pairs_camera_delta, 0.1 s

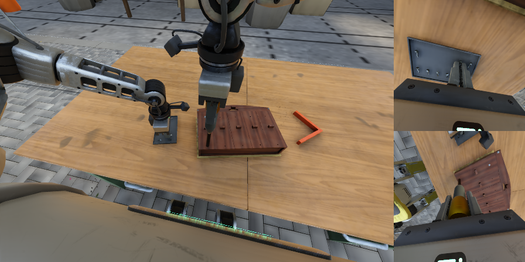R 36 -45 318, 0 57 82, 20 -80 56, 34. L -122 12 547, 0 58 82, 7 82 -57, 4. Base. Head 11 55. Camera 1230, 0 -58 -82

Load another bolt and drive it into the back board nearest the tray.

R: position x=+0 y=+0 z=+0 rotation rx=-0.1 ry=+0.1 rz=+0.0 grip=-10 | L: position x=+3 y=+1 z=+1 grip=+3
